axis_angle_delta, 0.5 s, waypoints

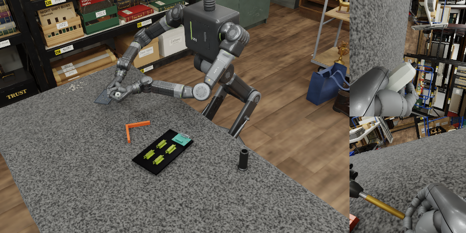R 553 -180 73, 19 73 -65, 95 -31 -7, 0, tips 18 40 106, 19 51 108, 7 45 63, -10 43 56, -22 42 51. L 643 -91 219, 71 -56 43, -69 -42 59, 0, tips 35 -65 102, 20 -40 65, 5 -38 65, -9 -35 61, -22 -33 58. Base. Camera 1222 1295 1155, -46 -64 -61, -78 62 -5

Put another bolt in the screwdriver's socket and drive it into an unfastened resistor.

right position: -0.3 -0.8 -0.8; thumb: 0.2 0.3 -0.2; index: 0.0 -0.1 -0.1; middle: 0.0 0.0 0.3; ring: 0.0 -0.1 0.2; little: 0.1 -0.1 0.3
left position: 0.0 -0.1 0.0; rotation: -0.76 0.43 0.49 0.5; thumb: 0.0 0.0 0.0; index: 0.0 -0.8 -0.7; middle: -0.1 -0.9 -0.6; ring: 0.0 -0.8 -0.5; little: 0.0 -0.9 -1.0
base: 0.0 0.0 0.0
